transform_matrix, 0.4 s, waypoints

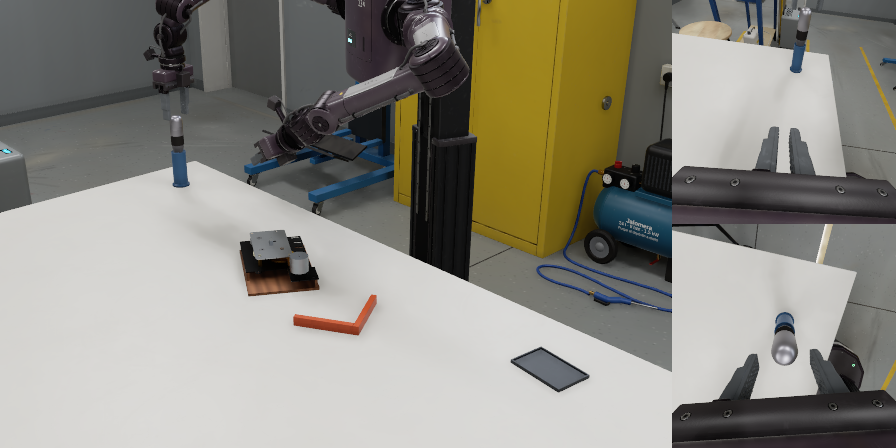R 547 -279 208, 1 -1 -100, -80 -60 -1, 60. L 423 86 178, 35 -75 -56, -91 -42 1, 12. Base. Camera 927 1937 842, -32 -86 -40, -93 36 -1
right matrix: 0.603 -0.797 0.013 0.547 -0.797 -0.603 -0.007 -0.279 0.013 -0.006 -1.000 0.208; gripper: 0.060
left matrix: 0.239 -0.907 0.345 0.423 -0.507 -0.420 -0.753 0.086 0.828 0.005 -0.560 0.178; gripper: 0.012
base: 0.000 0.000 0.000

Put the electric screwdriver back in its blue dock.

right matrix: 0.603 -0.797 0.009 0.547 -0.797 -0.604 -0.007 -0.279 0.011 -0.003 -1.000 0.238
left matrix: 0.240 -0.907 0.345 0.423 -0.507 -0.420 -0.753 0.086 0.828 0.005 -0.561 0.178
